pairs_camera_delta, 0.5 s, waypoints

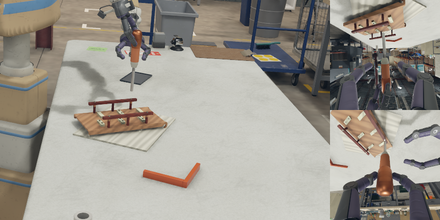R -101 -238 1859, 36 88 30, 14 -36 92, 29, tips 0 -23 145, 0 22 145. L -115 -193 1957, 8 64 -76, 99 4 14, 59, tips 0 38 146, 0 -38 147. Base. Camera 739, 9 -93 -36

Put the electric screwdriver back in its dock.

R: position x=+1 y=-18 z=-7 grip=-15 thumb thumb_x=+0 thumb_y=+22 thumb_z=-9 index index_x=+0 index_y=-32 index_z=-15 | L: position x=+4 y=-14 z=+24 rotation rx=+3.1 ry=-0.4 rz=+0.4 grip=+1 thumb thumb_x=+0 thumb_y=+0 thumb_z=+0 index index_x=+0 index_y=+0 index_z=+0 | base forward=+0 left=+0 turn_left=+0.0
